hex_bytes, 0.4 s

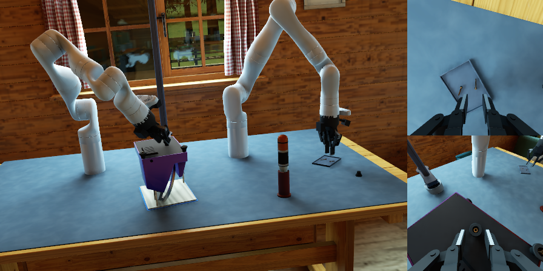R -180 377 1354, 37 74 56, 83 0 -55, 34. L 482 534 1566, 0 100 0, 33 0 -94, 26. Camera 599, -2 27 96, 100 8 0

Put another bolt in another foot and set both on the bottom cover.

8077F885380080080099E800800800800800800B25
